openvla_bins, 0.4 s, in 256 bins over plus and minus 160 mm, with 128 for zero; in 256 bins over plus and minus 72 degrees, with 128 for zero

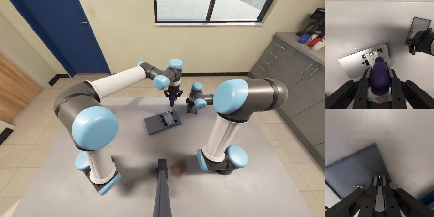R 256 7 1029, -1 61 79, -54 67 -52, 8. L 75 -79 823, 1 59 81, 100 -2 0, 34. Camera 1616, 0 -60 -80

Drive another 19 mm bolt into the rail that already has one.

128 128 127 128 128 128 27 128 133 135 128 128 128 73
